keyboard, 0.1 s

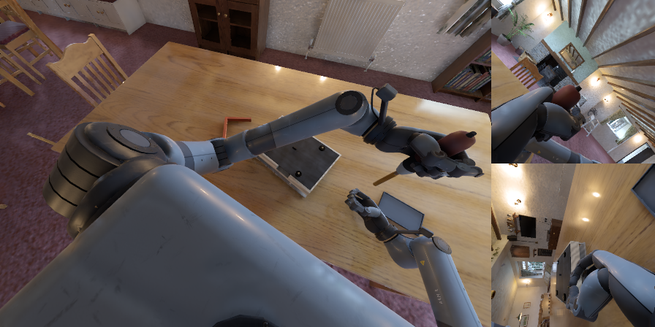R 353 555 168, -86 -28 42, 24 50 83, 0, tips 18 38 107, 24 50 109, 6 45 67, -13 41 60. L 360 266 101, 9 -2 -100, -100 1 -9, 0, tips 37 -58 105, 24 -37 70, 6 -36 70, -12 -32 64. Base. Head 35 62. Camera 650, 0 88 47, 100 0 0

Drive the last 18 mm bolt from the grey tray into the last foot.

R> r1 q1 L> f5 s1
